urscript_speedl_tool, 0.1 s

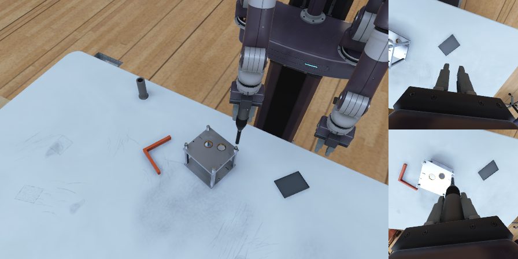R 150 761 594, -1 100 -7, 99 0 -16, 38. L 400 813 502, 0 100 0, 90 0 -43, 22. Base. Camera 1863, 0 81 58, 100 0 0

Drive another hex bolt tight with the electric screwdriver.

speedl(in_tool([0.000, 0.004, 0.026, 0.00, 0.00, 0.00]), a=5) # right
rq_move(255) # right
speedl(in_tool([0.000, 0.000, 0.000, 0.00, 0.00, 0.00]), a=5) # left
rq_move(196) # left
set_base([0.000, 0.000, 0.00])
